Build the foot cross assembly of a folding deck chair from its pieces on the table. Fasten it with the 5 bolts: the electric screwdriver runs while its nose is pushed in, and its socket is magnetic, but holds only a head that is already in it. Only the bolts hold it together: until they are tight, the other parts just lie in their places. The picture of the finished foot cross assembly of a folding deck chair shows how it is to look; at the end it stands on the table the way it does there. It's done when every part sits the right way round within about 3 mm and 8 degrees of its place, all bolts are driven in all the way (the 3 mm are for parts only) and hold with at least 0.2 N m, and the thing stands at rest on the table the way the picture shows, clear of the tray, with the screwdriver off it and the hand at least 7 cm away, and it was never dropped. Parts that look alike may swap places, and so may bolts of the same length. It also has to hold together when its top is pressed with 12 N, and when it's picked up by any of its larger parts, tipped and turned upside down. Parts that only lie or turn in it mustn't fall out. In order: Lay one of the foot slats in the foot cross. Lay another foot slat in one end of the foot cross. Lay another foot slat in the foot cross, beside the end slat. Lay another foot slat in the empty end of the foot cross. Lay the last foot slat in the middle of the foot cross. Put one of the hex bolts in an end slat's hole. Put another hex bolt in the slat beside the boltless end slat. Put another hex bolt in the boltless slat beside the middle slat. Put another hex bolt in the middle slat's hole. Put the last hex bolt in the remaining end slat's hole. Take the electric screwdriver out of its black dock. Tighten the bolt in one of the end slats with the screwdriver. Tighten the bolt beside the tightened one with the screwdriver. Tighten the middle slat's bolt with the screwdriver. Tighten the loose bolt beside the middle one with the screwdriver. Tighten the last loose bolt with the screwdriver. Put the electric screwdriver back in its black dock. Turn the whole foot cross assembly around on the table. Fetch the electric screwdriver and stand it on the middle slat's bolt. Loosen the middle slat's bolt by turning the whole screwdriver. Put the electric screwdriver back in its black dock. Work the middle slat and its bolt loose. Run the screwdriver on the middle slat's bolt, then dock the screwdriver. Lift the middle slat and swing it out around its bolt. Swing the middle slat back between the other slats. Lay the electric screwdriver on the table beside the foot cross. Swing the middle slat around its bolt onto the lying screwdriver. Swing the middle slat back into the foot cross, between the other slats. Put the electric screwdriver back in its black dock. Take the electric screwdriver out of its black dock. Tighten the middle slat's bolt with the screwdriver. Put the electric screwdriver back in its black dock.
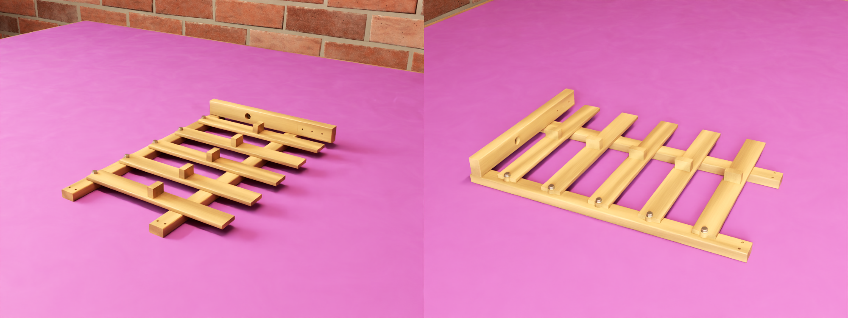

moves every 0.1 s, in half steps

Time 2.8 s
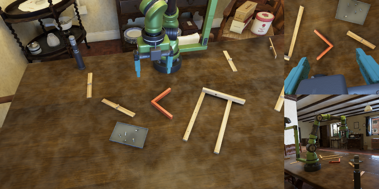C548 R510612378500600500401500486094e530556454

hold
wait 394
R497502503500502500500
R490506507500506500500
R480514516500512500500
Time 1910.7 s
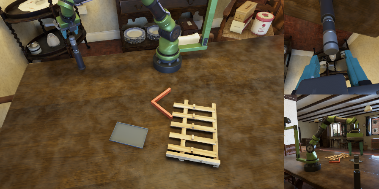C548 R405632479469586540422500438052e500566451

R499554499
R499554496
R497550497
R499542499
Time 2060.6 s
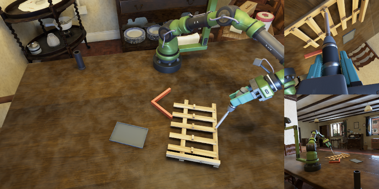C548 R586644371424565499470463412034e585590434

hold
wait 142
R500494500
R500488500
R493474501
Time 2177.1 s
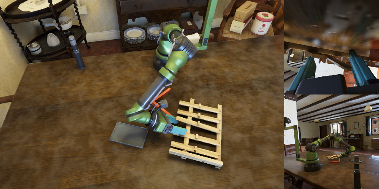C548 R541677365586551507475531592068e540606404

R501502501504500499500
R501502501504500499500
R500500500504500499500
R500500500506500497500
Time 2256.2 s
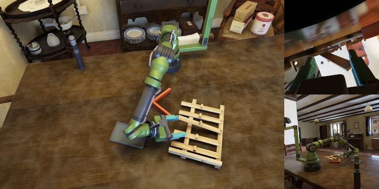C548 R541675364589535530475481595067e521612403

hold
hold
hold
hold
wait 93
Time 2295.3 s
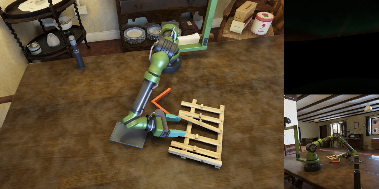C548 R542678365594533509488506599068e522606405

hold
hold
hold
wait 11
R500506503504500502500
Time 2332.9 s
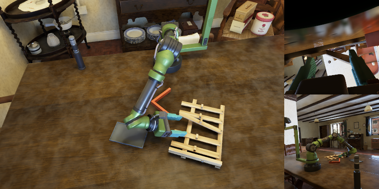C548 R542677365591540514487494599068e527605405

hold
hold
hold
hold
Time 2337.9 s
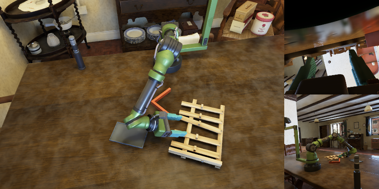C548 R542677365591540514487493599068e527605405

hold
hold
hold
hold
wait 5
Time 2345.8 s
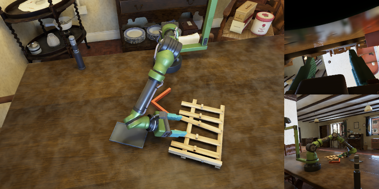C548 R542677365591540514487493599068e527605405

R500496503
R501486501
R500474500
R500468500
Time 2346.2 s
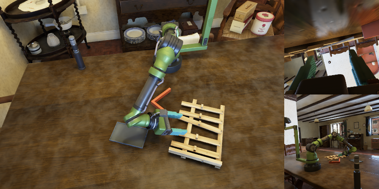C548 R542673365590541515487492599068e527602405

R500466497
R500474500
R499482501
hold
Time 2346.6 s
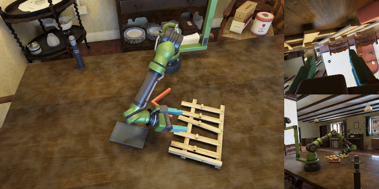C548 R542668365590541515487492599068e527599407

R500496500
hold
hold
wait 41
R500496500
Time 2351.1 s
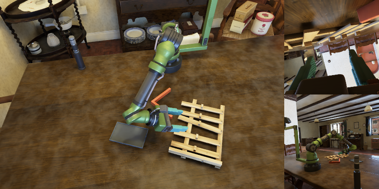C548 R542667365590541515487492599068e527598407

R500490500
R501484501500498503500
R504480502500496506500
R507484504500492508500
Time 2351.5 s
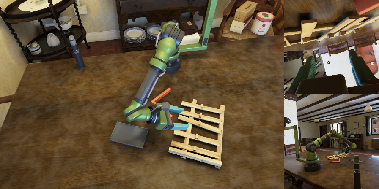C548 R543664365589543517485492599068e528596408

R508496506500486514500
R511504506498482521500
R515506508495480524500
R514506509495480524500
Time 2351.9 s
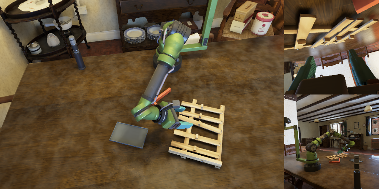C548 R545664367578557527473491596068e534593409

R514508509495478524460
R512508508492478524460
R514506506489478524460e545490510
R513506505489478524460
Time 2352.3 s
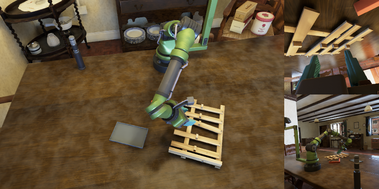C548 R548666369560572535459491591044e543591411

R513506505488478522500
R513506505487478521500
R514506503487478521500
R513506502485476519500
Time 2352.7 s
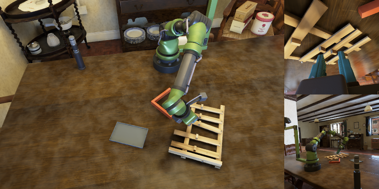C548 R551667369542584535445492583028e552588415

R513504502484476521500
R515504502482478519500
R514504500482478516500
R513504502481476515500
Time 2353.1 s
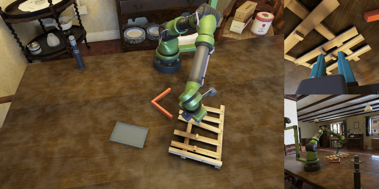C548 R554668370524593529432494573026e560584420

R514502500480476516500
R514502500478476515500
R514504500480476513500e536484535
R516504499478476512500
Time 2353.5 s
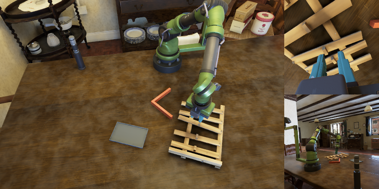C548 R557669370509598516420497560026e567580428

R516502499478476512500
R514504500480480511500
R513510499483482508500
R510516499487486504500
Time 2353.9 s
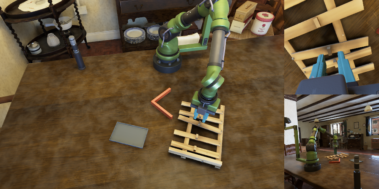C548 R560670369501600503412499547026e572576435

R506518500493492501500
R501518499496496501500
R501514499
hold
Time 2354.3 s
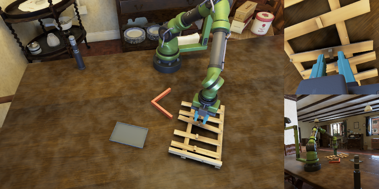C548 R561674369500600500411500545026e573577436

R500502500
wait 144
R500504500
R501508499500500497500
R503514500
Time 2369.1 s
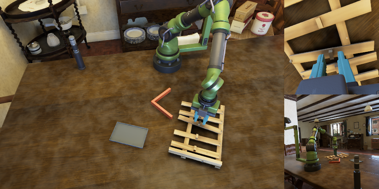C548 R561675369500600500411500545026e573577435

R503518500
R500518500
R499516499
R500512500499500499500
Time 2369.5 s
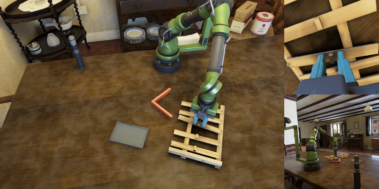C548 R561679369501600500411501545026e573579433

R500508500
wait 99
R500500500500500500474
hold
hold
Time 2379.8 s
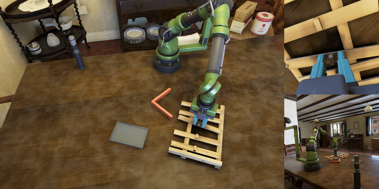C548 R561680369502600499411502545026e573579433

hold
hold
hold
hold
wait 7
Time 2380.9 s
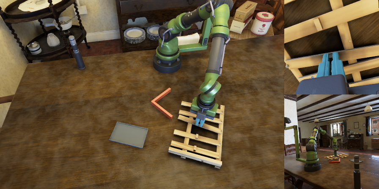C548 R561680369502600499411502545007e573579433

hold
hold
hold
hold
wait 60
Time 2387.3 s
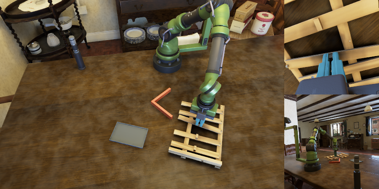C548 R561680369502600499411502545007e573579433

hold
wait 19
R500498500501500501500
hold
R500498497500498503500
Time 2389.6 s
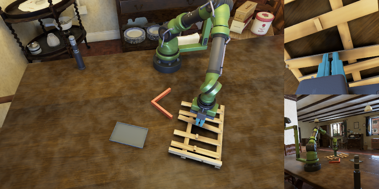C548 R561679369501600500411501545007e573579433

R500496497500498503500
R499498499501498501500
R497500497500498500500
R497500497500496500500
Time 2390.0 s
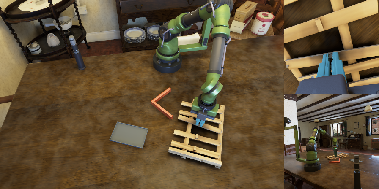C548 R561679369500600500410500543007e573580433

R496500496500494500500
R497500494500494500500
R495500494500492500500
R495500491499492501500
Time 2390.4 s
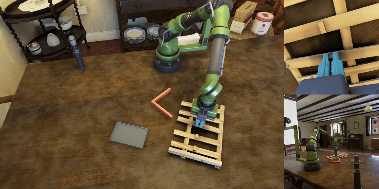C548 R560679368500600500407500538007e572580432

R495498491499492501500
R496500493500494500500
R497500494500496500500
R499500496500496500500
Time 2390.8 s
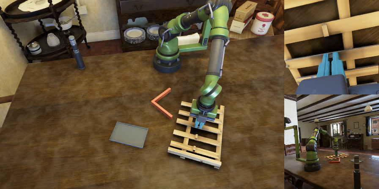C548 R559679366500600500406500533007e572580431

hold
hold
hold
hold
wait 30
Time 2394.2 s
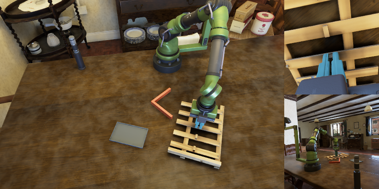C548 R559679366500600500405500532007e571580431

hold
hold
hold
hold
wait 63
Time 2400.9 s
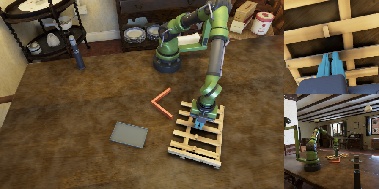C548 R559679366500600500405500532007e571580431

hold
hold
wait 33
R500498500
R500496503500502506500
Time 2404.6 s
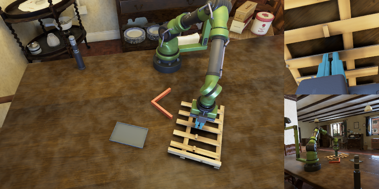C548 R559679366499600500405499532007e571580431

R501492504500506508500
R503490503500506511500
R503490503501506513500
R504492507500508511500
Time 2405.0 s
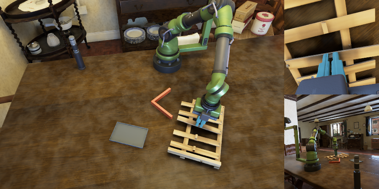C548 R560677367490600500408491537007e575581433

R505494512500514508500
R505496512501516507500
R505496512501516507500
R508494512501516507500
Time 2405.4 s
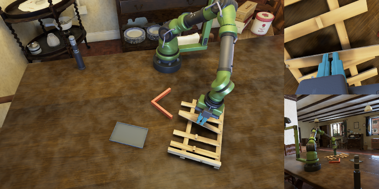C548 R561676369484599502413485548007e579582436

R508494512501516507500e521510511
R507496510501514504500
R504500507500508503500
R501500504501504501500
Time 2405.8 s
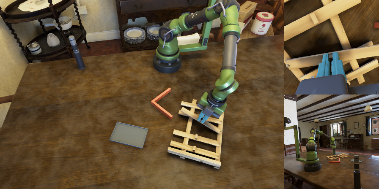C548 R562675371481598504418482555007e583584438

hold
hold
hold
hold
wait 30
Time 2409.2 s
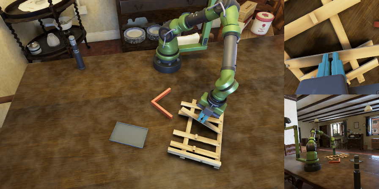C548 R562675371481598505419482555007e583584438

hold
hold
hold
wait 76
R501500504500504500500
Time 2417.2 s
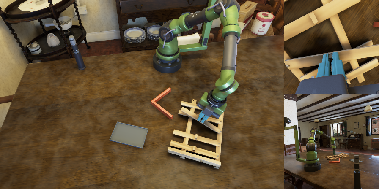C548 R562675371481598505419482556007e583584438

R504500504500508500500
R505500506500510500500
R508500509500514500500
R511502512499518501500
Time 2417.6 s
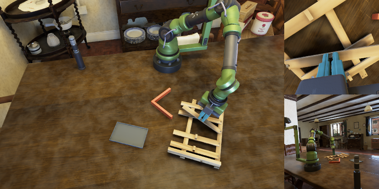C548 R564675373482598506425482563007e584584438

R512502513499520501500
R512500513499522499500
R514500512500522500500
R514500512500522500500
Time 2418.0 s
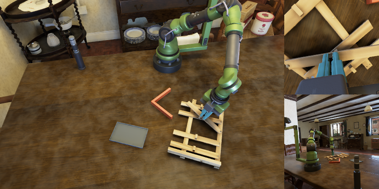C548 R567675376482598508437482575007e586585440

R514502512499522499500
R515502510499522499500
R515502510497522500500
R515502508497522500500
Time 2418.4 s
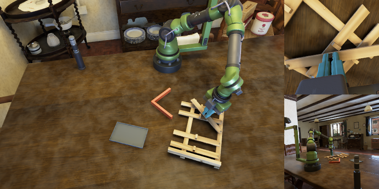C548 R570676378484598509451484585007e588586442

R515502508499522499500e514510509
R515502508497522497500
R515502508497522497500e498494504
R515502505499522499500e489486500
